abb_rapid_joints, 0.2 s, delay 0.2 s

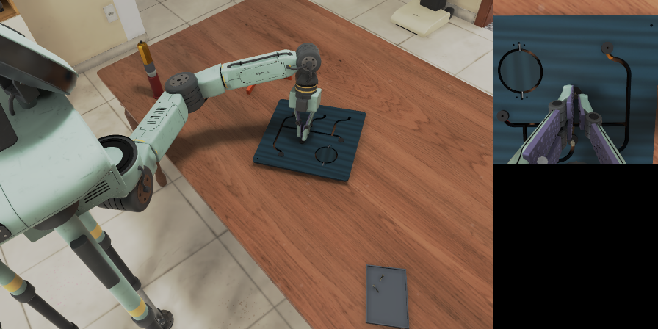R joints -42 86 80 78 -96 -103 110, 784 13 57, -19 -12 -98, -55 84 1, 6. Torso joints 610. Base. Camera 178 -700 1014, 31 57 -76, 80 -58 -11
MoveAbsJ [-42.1,85.8,80.4,77.5,-95.7,-103.2,109.9], vmax, fine, tool0;
g_MoveTo 6.0;
Set_torso [610.0];
Set_base [0.0,0.0,0.0];

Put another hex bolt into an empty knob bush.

MoveAbsJ [-41.9,85.6,80.7,77.4,-95.5,-103.3,109.8], vmax, fine, tool0;
g_MoveTo 0.0;
